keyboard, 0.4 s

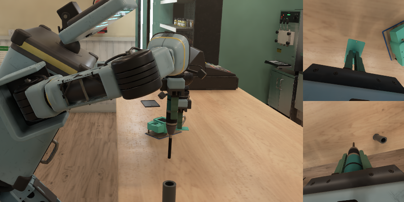R 75 317 1047, 0 100 0, 9 0 -100, 36. L 129 474 1389, -1 100 -5, -1 5 100, 7. Base. Camera 578, 1 26 97, 100 -2 0

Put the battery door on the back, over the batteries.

R> x36 L> a30 r2 w89 k2 e24 l1 x2
